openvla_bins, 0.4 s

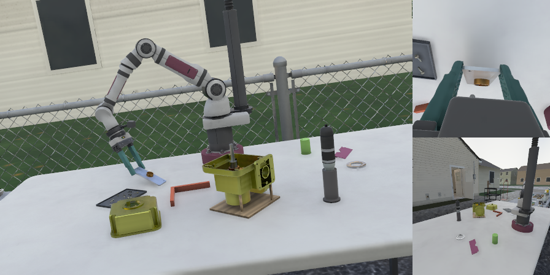R -255 118 1612, 50 86 -1, 48 -27 83, 46. Camera 1258, -14 -96 -23

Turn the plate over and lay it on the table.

127 148 135 155 114 174 139
